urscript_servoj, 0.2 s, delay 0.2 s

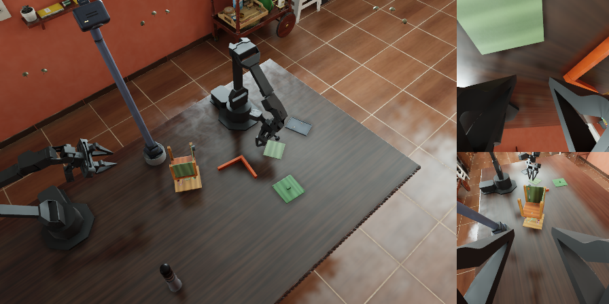R joints 74 -44 121 2 52 -3, 136 -195 323, 20 75 -63, 97 -25 1, 50. L joints 2 -2 130 17 70 12, 287 405 58, -29 -27 -92, 34 -93 17, 44. Camera 941 -272 1317, -46 34 -82, 63 77 -3
servoj([1.2862, -0.7691, 2.1180, 0.0289, 0.9014, -0.0450]) # right
rq_move(62) # right
servoj([0.0369, -0.0365, 2.2684, 0.3024, 1.2171, 0.2025]) # left
rq_move(87) # left

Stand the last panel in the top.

rq_move(60) # right
servoj([-0.0276, 0.0869, 2.1980, 0.2657, 1.3043, 0.3608]) # left
